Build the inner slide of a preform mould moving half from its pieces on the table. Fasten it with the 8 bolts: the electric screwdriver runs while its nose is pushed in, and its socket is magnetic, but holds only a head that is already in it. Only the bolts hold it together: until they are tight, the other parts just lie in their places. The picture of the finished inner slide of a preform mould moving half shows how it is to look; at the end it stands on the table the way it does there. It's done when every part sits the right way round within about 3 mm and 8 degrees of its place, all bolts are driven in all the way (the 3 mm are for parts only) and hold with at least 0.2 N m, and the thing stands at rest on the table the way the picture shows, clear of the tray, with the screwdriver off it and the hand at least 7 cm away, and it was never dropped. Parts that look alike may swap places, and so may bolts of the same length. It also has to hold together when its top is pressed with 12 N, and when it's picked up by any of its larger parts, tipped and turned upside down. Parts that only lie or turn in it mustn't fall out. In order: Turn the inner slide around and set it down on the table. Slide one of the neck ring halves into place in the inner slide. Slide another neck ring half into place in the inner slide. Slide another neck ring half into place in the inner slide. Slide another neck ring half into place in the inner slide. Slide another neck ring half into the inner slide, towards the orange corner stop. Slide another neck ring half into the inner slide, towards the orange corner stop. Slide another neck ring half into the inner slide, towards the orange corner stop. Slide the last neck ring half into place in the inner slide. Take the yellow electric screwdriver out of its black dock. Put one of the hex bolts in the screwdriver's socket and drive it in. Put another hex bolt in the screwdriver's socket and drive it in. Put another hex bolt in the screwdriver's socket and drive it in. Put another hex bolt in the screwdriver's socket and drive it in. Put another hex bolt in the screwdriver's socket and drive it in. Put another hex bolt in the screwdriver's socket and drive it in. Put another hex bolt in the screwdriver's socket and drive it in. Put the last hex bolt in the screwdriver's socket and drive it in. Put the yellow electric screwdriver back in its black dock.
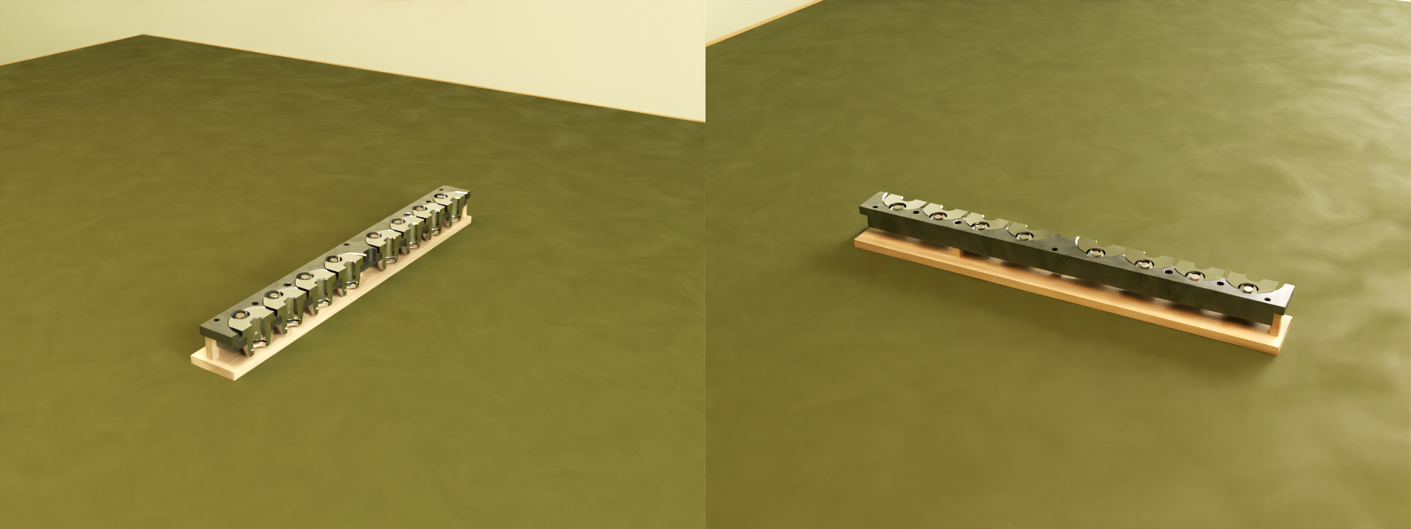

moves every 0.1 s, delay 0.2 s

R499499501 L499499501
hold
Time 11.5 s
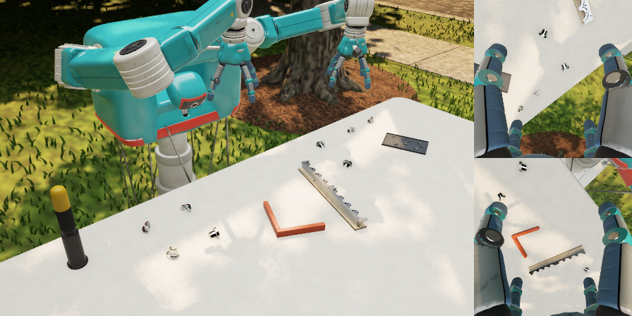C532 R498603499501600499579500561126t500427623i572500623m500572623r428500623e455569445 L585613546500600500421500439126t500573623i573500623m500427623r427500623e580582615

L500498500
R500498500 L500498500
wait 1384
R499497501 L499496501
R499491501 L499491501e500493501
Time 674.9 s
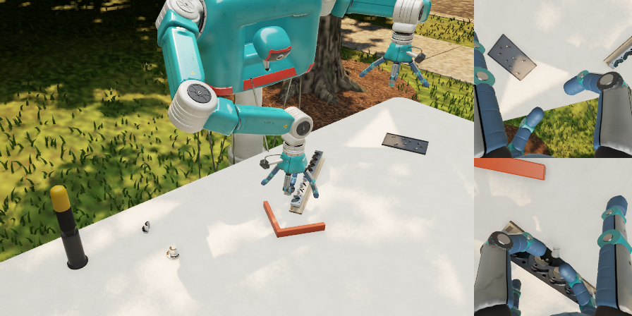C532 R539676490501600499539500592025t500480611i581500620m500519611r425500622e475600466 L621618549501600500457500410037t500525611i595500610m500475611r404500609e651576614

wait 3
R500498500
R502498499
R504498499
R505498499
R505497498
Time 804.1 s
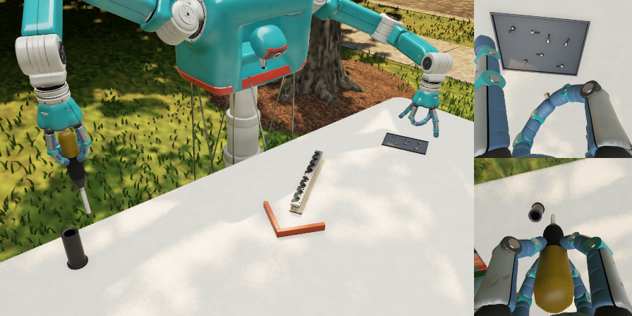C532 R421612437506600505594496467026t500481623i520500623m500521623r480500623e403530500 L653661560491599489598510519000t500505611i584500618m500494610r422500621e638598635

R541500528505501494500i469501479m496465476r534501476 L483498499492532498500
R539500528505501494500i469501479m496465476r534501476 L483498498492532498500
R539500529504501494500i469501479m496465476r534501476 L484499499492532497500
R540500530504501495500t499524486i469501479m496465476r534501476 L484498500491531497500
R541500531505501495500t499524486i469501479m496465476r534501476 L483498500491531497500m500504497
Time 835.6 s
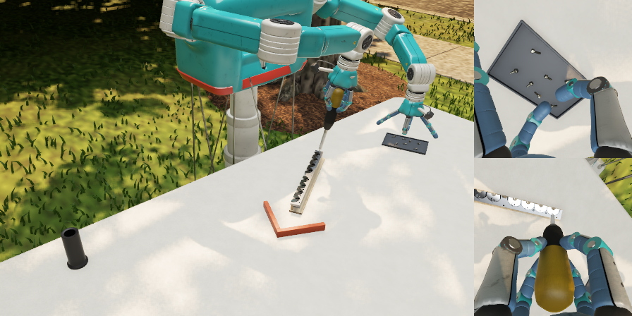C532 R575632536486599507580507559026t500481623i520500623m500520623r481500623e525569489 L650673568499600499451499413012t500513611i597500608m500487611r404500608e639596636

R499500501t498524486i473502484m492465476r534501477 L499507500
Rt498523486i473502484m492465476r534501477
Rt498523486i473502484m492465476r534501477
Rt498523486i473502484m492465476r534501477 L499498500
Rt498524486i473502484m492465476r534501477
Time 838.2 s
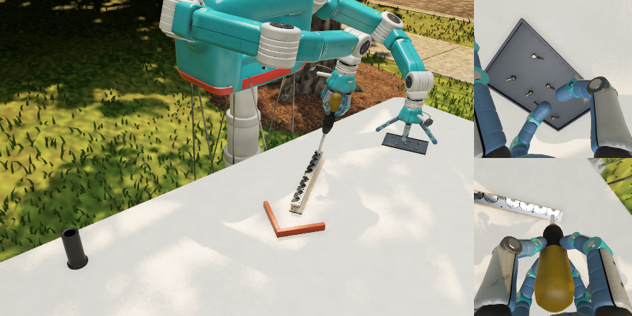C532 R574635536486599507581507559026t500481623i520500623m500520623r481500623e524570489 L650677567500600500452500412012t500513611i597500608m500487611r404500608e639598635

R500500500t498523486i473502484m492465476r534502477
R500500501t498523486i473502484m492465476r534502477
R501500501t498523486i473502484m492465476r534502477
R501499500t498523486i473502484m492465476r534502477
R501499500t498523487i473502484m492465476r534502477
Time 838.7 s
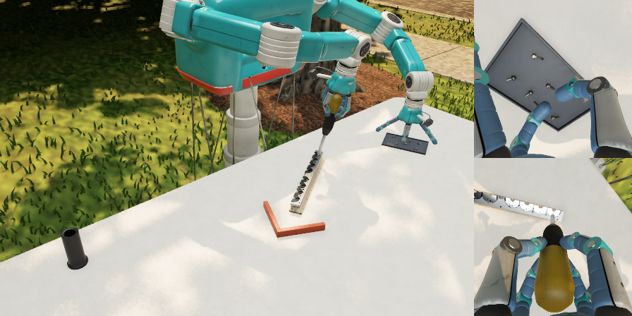C532 R574636536486599507581507559026t500481623i520500623m500520623r481500623e525571490 L650677567500600500452500412012t500513611i597500608m500487611r404500608e638598635

R501499500t498523487i474502484m492465476r534502477
R499498501t498523486i474502484m492465476r534502477
Rt498523486i474502484m492465476r534502477
Rt498523486i474502484m492465476r534502477
Rt498523487i474502484m492465476r534502477
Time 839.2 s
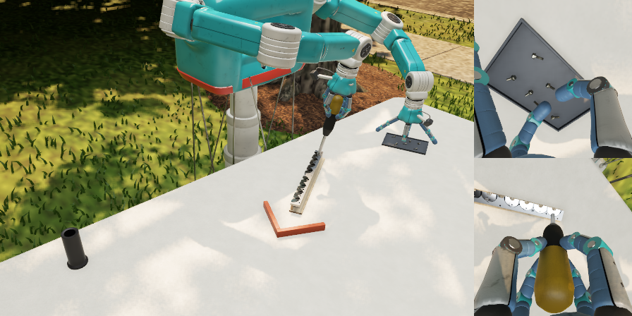C532 R575636536486599507581507559026t500481623i520500622m500520623r481500623e525571490 L650677567500600500452500412012t500513611i597500608m500487611r404500608e638598635

Rt498523487i474502484m492465476r534502477
Rt498523487i474502484m492465476r534502477
Rt498523486i474502484m492465476r534502477
Rt498523486i474502484m492465476r534502477
R500498501t498523486i474502484m492465476r534502477
R501498500t498523487i474502484m492465476r534502477
R500497501t498523487i474502484m492465476r534502477
R497497502499500498500t498523487i474502484m492465476r534502477
R495497503498500496500t498523487i474502485m492465476r534502477
R492496503497500494500t498523487i474502485m492465476r534502477
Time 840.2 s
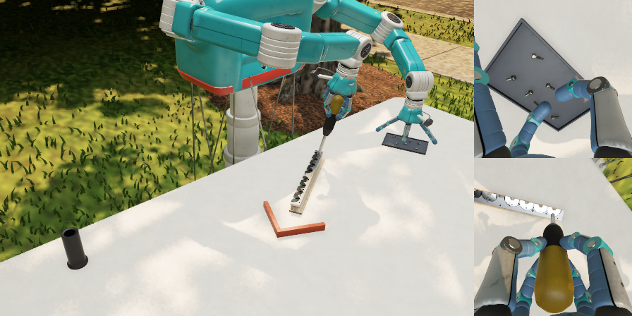C532 R574636536487599507581507559026t500481623i520500622m500520623r481500623e525571490 L650677567500600500452500412012t500513611i597500608m500487611r404500608e638598635

R490497504497500493500t498523487i474502485m492465476r534502477
R490497505497500493500t498523486i474502484m492465475r534502476
R491497505497500494500t498523487i474502485m492465476r534502477
R493498504498500496500t498523487i474502485m492465476r534502477
R496498502499500498500t498523487i474502485m492465476r534502477
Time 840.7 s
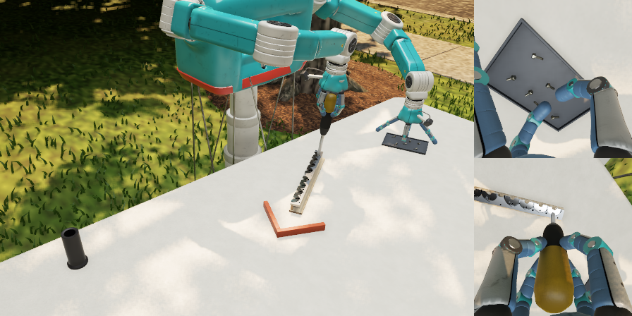C532 R570636538498600501581501559026t500481623i520500622m500520623r481500623e522569486 L650677567500600500452500412012t500513611i597500608m500487611r404500608e638598635

R498498501t498523487i474502485m492465476r534502477
Rt498523487i474502485m492465476r534502477
Rt498523487i474502485m492465476r534502477
Rt498523487i474502485m492465476r534502477
R500497500t498523487i474502485m492465476r534502477
R500497500500500499500t498523487i474502485m492465476r534502477
Rt498523486i474502484m492465475r534502476
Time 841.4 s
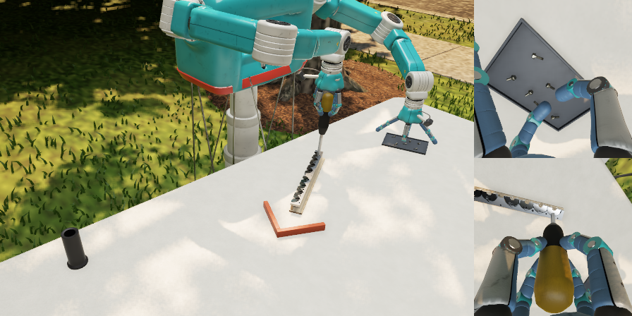C532 R569636538500600500581500559026t500481623i520500622m500520623r481500623e522568486 L650677567500600500452500412012t500513611i597500608m500487611r404500608e638598635

Rt498523486i474502484m492465475r534502476
Rt498523486i474502484m492465475r534502476
Rt498523487i474502485m492465476r534502477
Rt498523487i474502485m492465476r534502477e495532499
Rt498523487i474502485m492465476r534502477
Rt498523486i474502484m492465475r534502476 L499499500
Rt498523486i474502484m492465475r534502476
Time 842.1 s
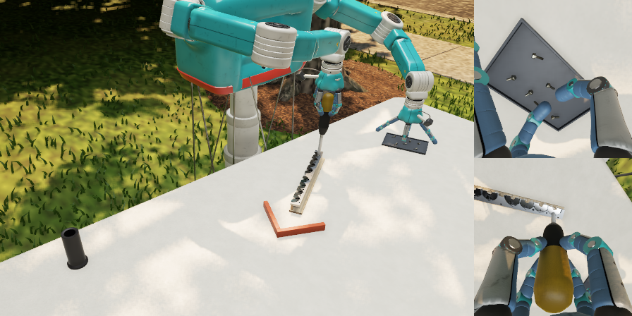C532 R569636538500600501581499559026t500481623i520500622m500520623r481500623e520577485 L650677568500600500452500412012t500513611i597500608m500487611r404500608e638597634

Rt498523486i474502484m492465475r534502476
Rt498523487i474502485m492465476r534502477
R499497501t498523487i474502485m492465476r534502477
Rt498523487i474502485m492465476r534502477
Rt498523487i474502485m492465475r534502476
Rt498523487i474502485m492465475r534502476
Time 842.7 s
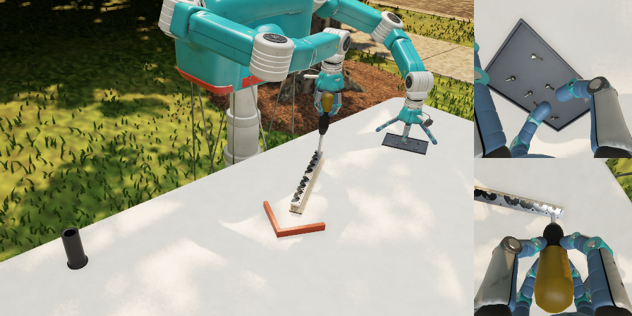C532 R569636538501600500581499559026t500481623i520500622m500520623r481500623e520576485 L650677567500600500452500412012t500513611i597500608m500487611r404500608e638598634

Rt498523487i474502485m492465475r534502476
Rt498523487i474502485m492465476r534502477
Rt498523487i474502485m492465476r534502477
Rt498523487i474502485m492465475r534502476
Rt498523487i474502485m492465475r534502476
Rt498523487i474502485m492465475r534502476
Rt498523487i474502485m492465475r534502476
Rt498523487i474502485m492465475r534502476
Rt498523487i474502485m492465475r534502476
Rt498523487i474502485m492465475r534502476
Rt498523487i474502485m492465475r534502476
Rt498523487i474502485m492465475r534502476
Rt498523487i474502485m492465475r534502476
Rt498523487i474502485m492465475r534502476
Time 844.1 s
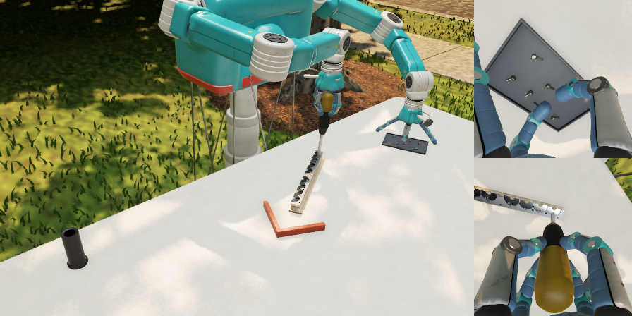C532 R569636538501600500581499559026t500481623i520500622m500520623r481500623e520576485 L650677567500600500452500412012t500513611i597500608m500487611r404500608e638598634

Rt498523487i474502485m492465475r534502476
Rt498523487i474502485m492465475r534502476
Rt498523487i474502485m492465475r534502476
Rt498523487i474502485m492465475r534502476
Rt498523487i474502485m491465475r534502476
Rt498523487i474502485m491465475r534502476
Rt498523487i474502485m491465475r534502476
Rt498523487i474502485m491465475r534502476
Rt498523487i474502485m491465475r534502476
Rt498523487i474502485m491465475r534502476
Rt498523487i474502485m491465475r534502476
Rt498523487i475502485m491465475r534502476
R499498501t498523487i475502485m491465475r534502476
R499501501t498523487i475502485m491465475r534502476
R500503501t498523487i474502485m491465475r534502476
R500504500t498523487i475502486m491465476r534502477
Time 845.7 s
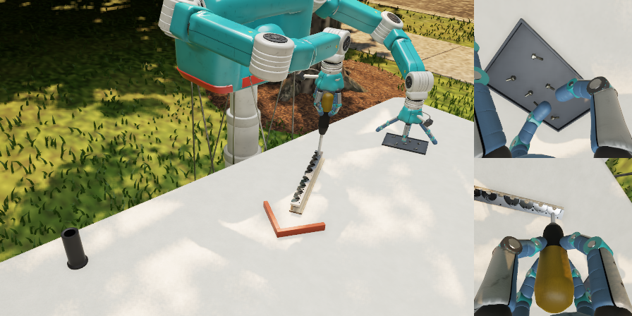C532 R569636539501600500581499559026t500481623i520500622m500520623r481500623e520577485 L650677567500600500452500412012t500513611i597500608m500487611r404500608e638598634

R499503500t498523487i475502486m491465476r534502477
Rt498523487i475502486m491465476r534502477
Rt498523487i475502486m491465476r534502477
R498502501t498523487i475502486m491465476r534502477
Rt498523487i475502486m491465476r534502477
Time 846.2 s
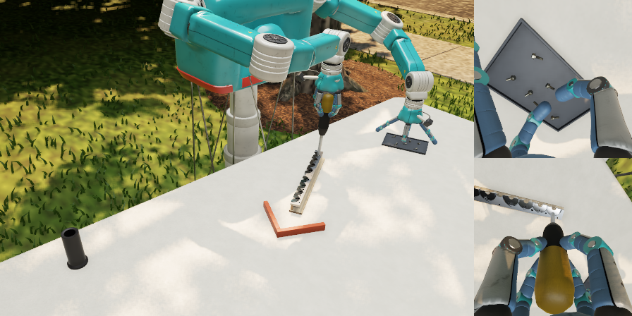C532 R569637539501600500581499559026t500481623i520500622m500520623r481500623e520577485 L650677567500600500452500412012t500513611i597500608m500487611r404500608e638598634

R498503500t498523487i475502486m491465476r534502477
Rt498523487i475502486m491465476r534502477
Rt498523487i475502486m491465476r534502477
R498502501t498523487i475502486m491465476r534502477
Rt498523487i475502486m491465476r534502477
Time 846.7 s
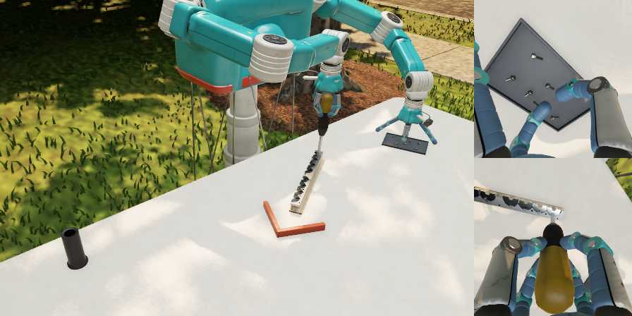C532 R569637539501600500581499559026t500481623i520500622m500520623r481500623e520577485 L650677567500600500452500412012t500513611i597500608m500487611r404500608e638598634

Rt498523487i475502486m491465476r533502477
R498503500t498523487i475502486m491465476r533502478
Rt498523487i475502486m491465476r534502477
Rt498523487i475502486m491465476r534502477
Rt498523487i475502486m491465476r534502477
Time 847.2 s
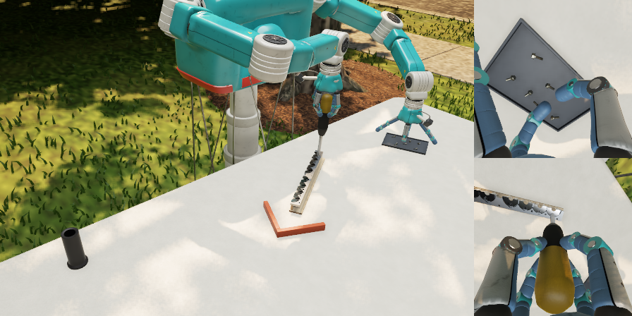C532 R569637539501600500581499559026t500481623i520500622m500520623r481500623e520577485 L650677567500600500452500412012t500513611i597500608m500487611r404500608e638598634

Rt498523487i475502486m491465476r533502478
R499503501t498523487i475502486m491465476r533502478
Rt498523487i475502486m491465476r534502477
Rt498523487i475502486m491465476r534502477
Rt498523487i475502486m491465476r534502477
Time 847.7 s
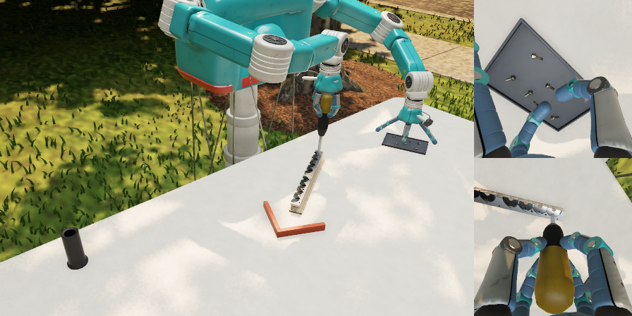C532 R569637539501600500581499559026t500481623i520500622m500520623r481500623e520578485 L650677567500600500452500412012t500513611i597500608m500487611r404500608e638598634

Rt498523487i475502486m491465476r533502478
Rt498523487i475502486m491465476r533502478
R499503500t498523487i475502486m491465475r534502477
Rt498523487i475502486m491465476r534502477
Rt498523487i475502486m491465476r534502477
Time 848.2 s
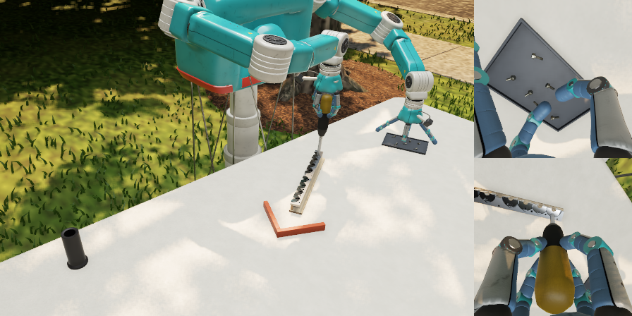C532 R569637539501600500581499559026t500481623i520500622m500520623r481500623e520578485 L650677567500600500452500412012t500513611i597500608m500487611r404500608e638598634

Rt498523487i475502486m491465475r533502477
R498503501t498523487i475502486m491465475r533502477
Rt498523487i475502486m491465475r534502477
Rt498523487i475502486m491465476r533502478
Rt498523487i475502486m491465476r533502478
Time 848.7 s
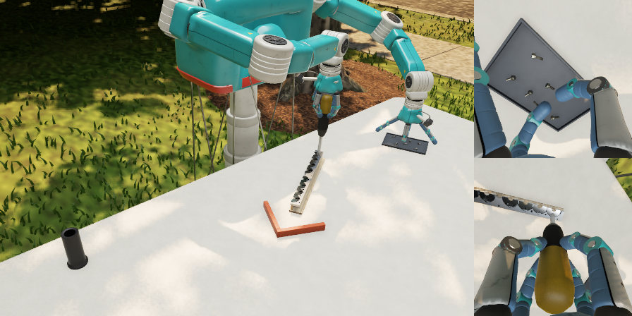C532 R569638539501600500581499559026t500481623i520500622m500520623r481500623e520578485 L650677567500600500452500412012t500513611i597500608m500487611r404500608e638598634

Rt498523487i475502486m491465476r533502478
R499503500t498523487i475502486m491465476r533502478
Rt498523487i475502486m491465476r533502478
Rt498523487i475502486m491465475r533502478
Rt498523487i475502486m491465475r533502478
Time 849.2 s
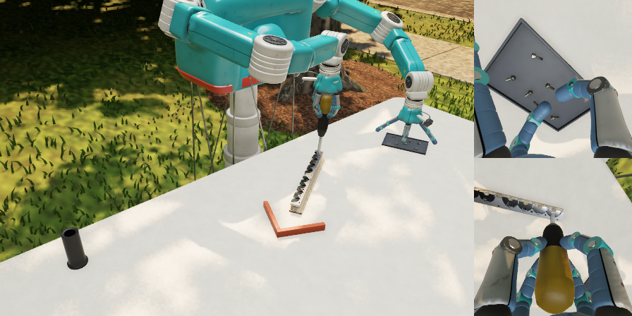C532 R569638539501600500581499559026t500481623i520500622m500520623r481500623e520578485 L650677567500600500452500412012t500513611i597500608m500487611r404500608e638598634

Rt498523487i475502486m491465475r533502478
Rt498523487i475502486m491465476r533502478
R499503501t498523487i475502486m491465476r533502478
Rt498523487i475502486m491465476r533502478
Rt498523487i475502486m491465475r533502478
Rt498523487i475502486m491465475r533502478
Rt498523487i475502486m491465475r533502478
Rt498523487i475502486m491465475r533502478
Rt498523487i475502486m491465475r533502478e493543505
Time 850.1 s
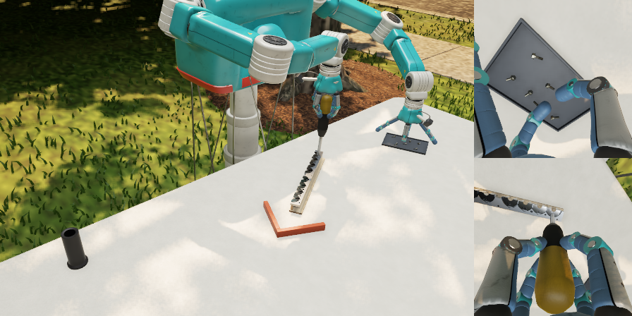C532 R569638539501600500581499559026t500481623i520500622m500520623r481500623e520578485 L650677567500600500452500412012t500513611i597500608m500487611r404500608e638598634

Rt498523487i475502486m491465475r533502478
Rt498523487i475502486m491465475r532502478
R499503500t500525485i468500479m500466477r533500478
hold
hold
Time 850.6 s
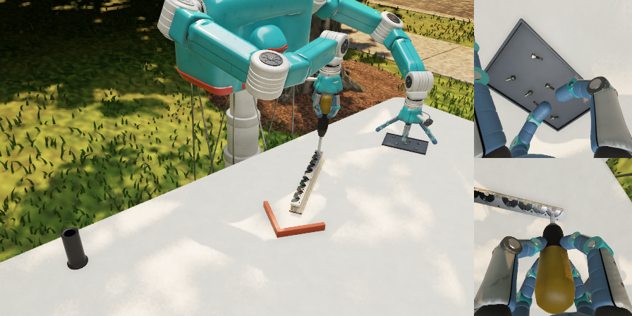C532 R569638539501600500581499559026t500481623i520500622m500520623r481500623e518588486 L650677567500600500452500412012t500513611i597500608m500487611r404500608e639598635

R499501500
R499499500
R499497501500501500500m500465477
R499497501
R499497501500500500500
R499497500500499500500
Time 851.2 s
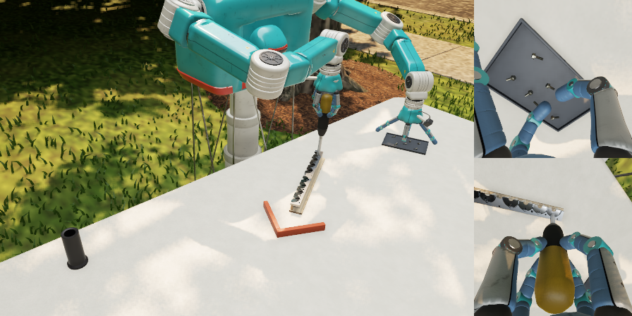C532 R569637539501600500581499558026t500481623i520500622m500521623r481500623e519588486 L650677567500600500452500412012t500513611i597500608m500487611r404500608e638598635

R499496500500498500500r533500477
R499495501500497500500
R499494501500497500500
R500494501500497500500m500465476
R499495501500498500500
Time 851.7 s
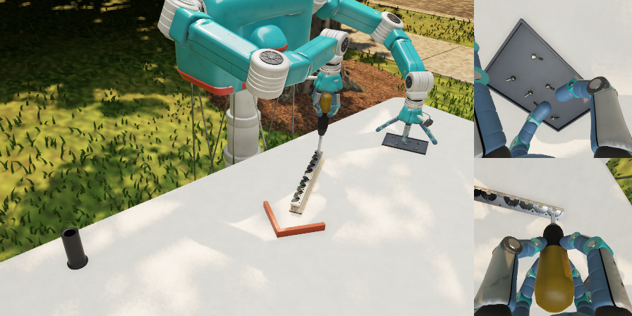C532 R569636539501600500579499561026t500481623i520500622m500521623r481500623e519587486 L650677567500600500452500412012t500513611i597500608m500487611r404500608e638598635

R499496501500499500500
R500496500500501500500
R500496500500503500500
hold
hold
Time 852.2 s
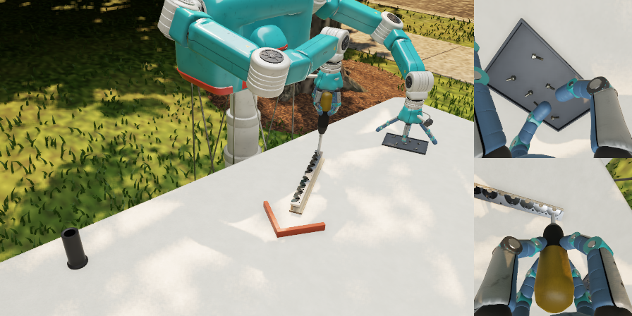C532 R569635539501600500579499561026t500481623i520500622m500521623r481500623e519586486 L650677567500600500452500412012t500513611i597500608m500487611r404500608e638598635

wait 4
R499493500
R499488500
R500485500
R500484501
R499486501
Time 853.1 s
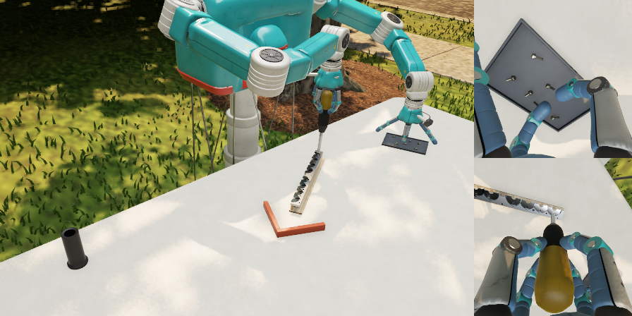C532 R569633538501600500580499561026t500481623i520500622m500521623r481500623e519585486 L650677567500600500452500412012t500513611i597500608m500487611r404500608e638598635

R499489501
hold
hold
hold
hold
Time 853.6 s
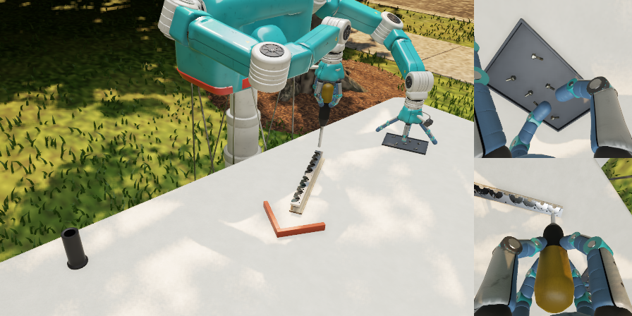C532 R569628539501600500580499561026t500481623i520500622m500521623r481500623e520583486 L650677567500600500452500412012t500513611i597500608m500487611r404500608e638598635

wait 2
Rm499465476
Rm499465476
Rm499465476
Rm499465476
Rm499465476
Ri468500480m499465476
Rm499465476
Rm499465476
Rm499465476
Rm499465476
Rm499465476
Rt500524486m499465476
Rm499465476
Rm499465476
Rm499465476
Rm499465476
Rm499465476
Rm499465476
Rm499465476
Rm499465476
Rm499465476
Rm499465476
Rm499465476
Rm499465476
Rm499465476
Rm499465476
Rm499465476
Rm499465476
Rm499465476
Rm499465476
Rm499465476
Rm499465476
Rm499465476
Rm499465476
Rm499465476
Rm499465476
Rm499465476
Rm499465476
Rm499465476
Rm499465476
Rm499465476
Rm499465476
Rm499465476
Rm499465476
Rm499465476
Rm499465476
Rm499465476
Rm499465476
Rm498465476
Rm498465476
Rm498465476
Rm498465476
Rm498465476
Rm498465476
Rm498465476
Rm498465475r534501476
Rm498465475
Rm498465476
Rm498465476
Rm498465475
Rm498465475 Lt500499500
Rm498465475 L500500501500501500500
Rm498465475 L500502501500503500500
Rm498465475 L499504501500504500500
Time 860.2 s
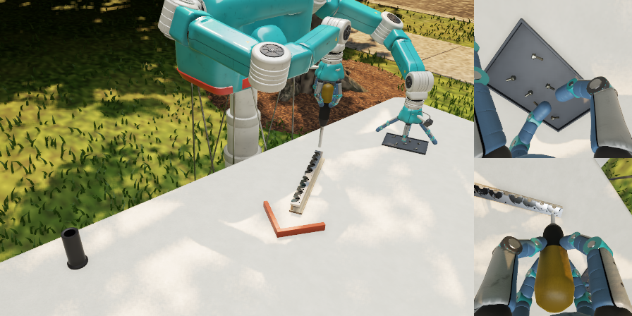C532 R569628539501600500580499561026t500481623i520500622m500521623r481500623e520583486 L650678567500600500452500412012t500513611i597500608m500487611r404500608e638598634

Rm498465475 L499504501500505500500
Rm498465475 L499503501500504500500m500501500
Rm498465475 L500503501500504500500
Rm498465475 L500503501
Rm498465475 L500503500500502500500
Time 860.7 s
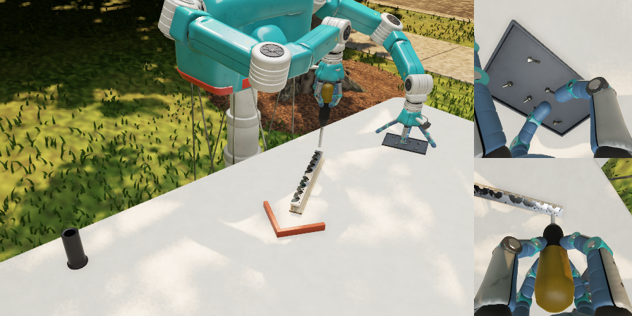C532 R569628539501600500580499561026t500481623i520500622m500521623r481500623e520583486 L650680568500600500445500416011t500512611i597500608m500488611r404500608e638599634

Rm498465475 L499503500
Rm498465475 L499503500
Rm498465475 L499502500
Ri468501479m498465475 L500501500
Ri468501479m498465475 L500500501
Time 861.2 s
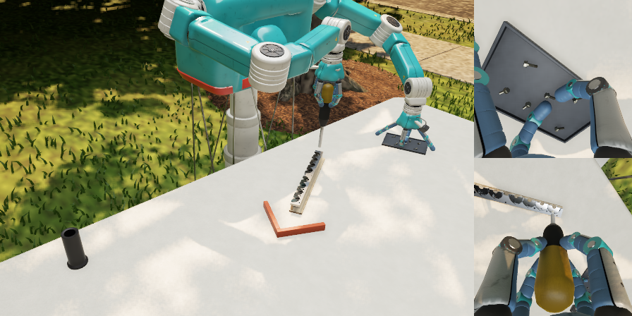C532 R569628539501600500580499561026t500481623i520500622m500521623r481500623e520583486 L650683568500600500443500418010t500512611i597500608m500488611r404500608e637601633

Rm498465475 L499498501
Rm498465475
Rm498465475
Rm498465475r534501476
Rm498465475r534501476
Rm498465475r534501476
Rm498465475r534501476
Rm498465475r534501476 Lt500495500m500505500
Rm498465475r534501476 L500499501
Rm498465475r534501476 Lt500495500
Rm498465475r534501476 Lt500495500m500505500
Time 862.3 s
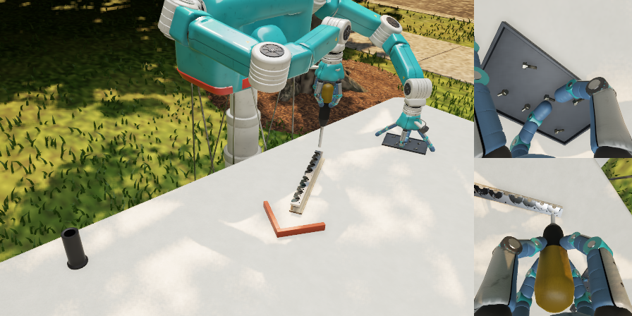C532 R569628539501600500580499561026t500481623i520500622m500521623r481500623e520583486 L650683568500600500443500418006t500510611i597500608m500490611r404500608e637601633

Rm498465475r534501476 L499499500t500497500m500503500
Rm498465475r534501476 Lt500499499i498500502m500503498r502500502
Rm498465475r534501476 Li495500504r504500503
Rm498465475r534501476 Lr505500504
Rm498465475r534501476 Lt500497499i495500504m500504498r505500504
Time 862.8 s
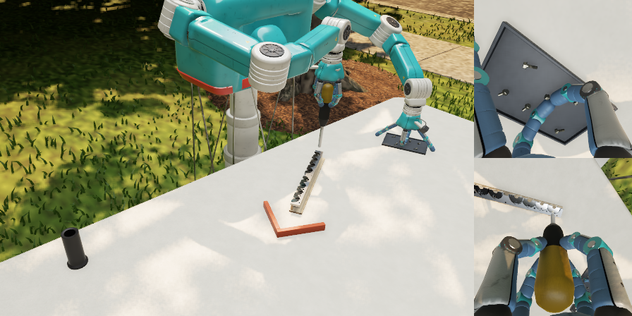C532 R569628539501600500580499561026t500481623i520500622m500521623r481500623e520583486 L650683568500600500443500418000t500506611i596500609m500494611r404500609e637601633

Rm498465475r534501476 Lt500496498i495500504m500505497r505500504
Rm498465475r534501476 Li495500504r505500504
Rm498465475r534501476 Li494500504r506500504
Rm498465475r534501476 L500498501i494500504m500506496r506500504
Rm498465475r534501476 L500493501
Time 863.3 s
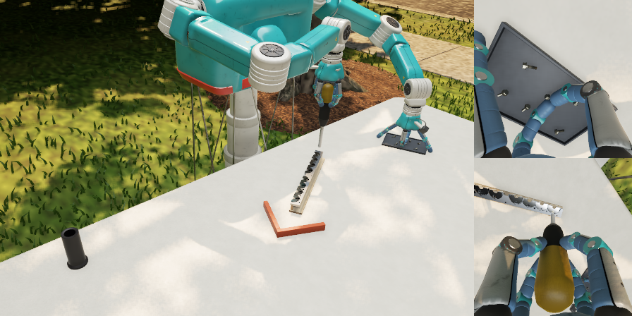C532 R569628539501600500580499561026t500481623i520500622m500521623r481500623e520583486 L650683567500600500443500418000t500505611i589500614m500494611r411500614e637601633

Rm498465475r534501476 L499488501i494500504r506500504
Rm498465475r534501476 L499486500i494500503r506500503
Rm498465475r534501476 L500488500i495500503r505500503
Rm498465475r534501476 L500492500i496500502r504500502
Rm498465475r534501476 Li496500502r503500502
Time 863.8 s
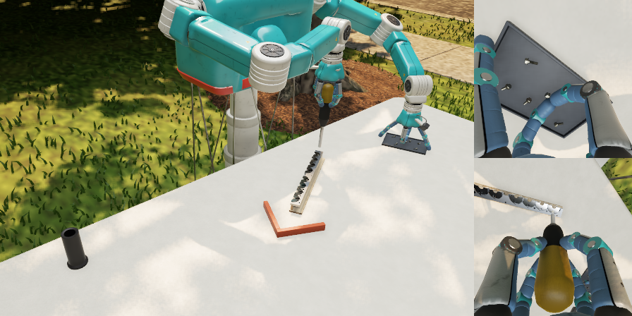C532 R569628539501600500580499561026t500481623i520500622m500521623r481500623e520583486 L650680567500600500443500418000t500505611i582500619m500494611r419500619e638599634

Rm498465475r534501476
Rm498465475r534501476 Lr502500501
Rm498465475r534501476 Lr501500500
Ri468501479m498465475r534501476
Ri468501479m498465475r534501476
Ri468501479m498465475r534501476
Ri468501479m498465475r534501476
Ri468501479m497465475r534501476
Ri468501479m497465475r534501476
Ri468501479m497465475r534501476
Ri468501479m497465475r534501476
Ri468501479m497465475r534501476
R499495501i468501479m497465475r534501476 L500493501
R499491501i468501479m497465475 L500486501
R498487500501501499500i468501479m497465475 L500477500
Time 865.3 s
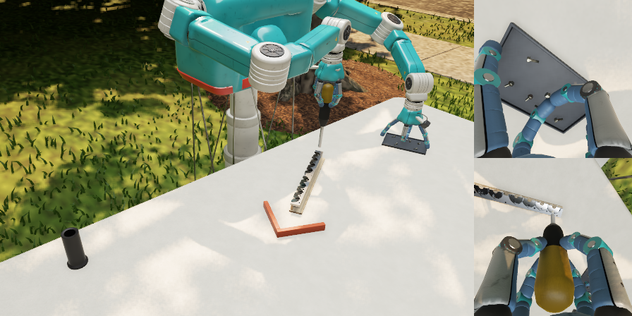C532 R569628539501600500580499561026t500481623i520500622m500521623r481500623e520583486 L650678567500600500443500418000t500505611i578500621m500494611r423500621e639598634

R497486499502502497500i468501479m497465475 L499469500
R496486498504505495500i468501479m497465475 L496466500499502500500
R494485497507507492500i468501479m497465475 L493469499498504501500
R492487496510509490500i468501479m497465475 L487478498496510502500
R490489495512511489500i468501479m497465475 L481486497493516504500
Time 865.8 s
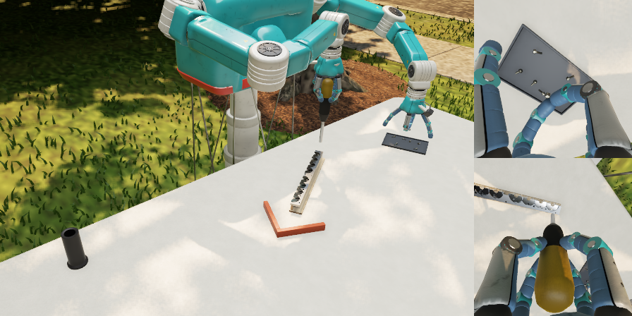C532 R568623538506600505582492556026t500481623i520500622m500521623r481500623e516583481 L649665567500600499441499419000t500505611i578500621m500494611r423500621e641591637

R489492495514512488500i468501480m497465476r534501476 L473493495490523505500
R488494495515512488500i468501479m497465475 L465497493487529504500
R488496494516512488500i468501479m497465475 L459498493484532503500
R489496493517511488500i468501479m497465475r534501476 L457498492482534503500
R489497494518511489500i468501479m497465475r534501476 L457498491480534501500
